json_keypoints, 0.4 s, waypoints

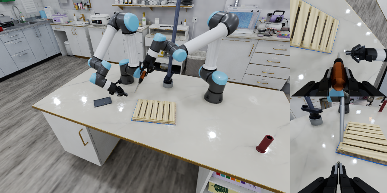R 374 -263 83, -39 68 -63, 87 50 0, 2. L 300 -119 267, 22 -36 -91, 45 -79 42, 29. Camera 1223 291 805, -73 -32 -60, -39 92 -3
{"right": {"points": [420.9, -344.3, 158.4, 364.8, -268.8, 83.2, 383.6, -257.9, 83.2]}, "left": {"points": [273.8, -76.1, 376.4, 311.4, -137.9, 277.6, 289.2, -99.5, 257.2]}}

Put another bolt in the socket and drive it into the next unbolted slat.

{"right": {"points": [421.0, -344.4, 158.3, 365.6, -268.3, 83.2, 382.9, -258.3, 83.2]}, "left": {"points": [273.2, -100.2, 367.5, 311.5, -162.1, 270.9, 298.5, -139.5, 255.9]}}
